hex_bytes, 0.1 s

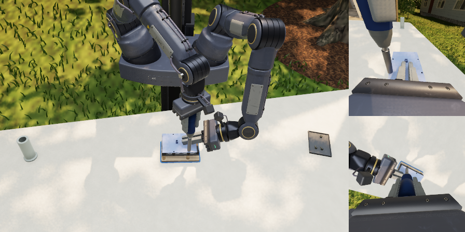R 55 741 724, 0 100 1, -83 1 -56, 33. L 44 858 766, -94 35 5, 6 1 100, 7. Base. Camera 920, 0 69 72, 100 0 0

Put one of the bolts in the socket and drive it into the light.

800800800800800800FFF800800800800800800EBA800800800
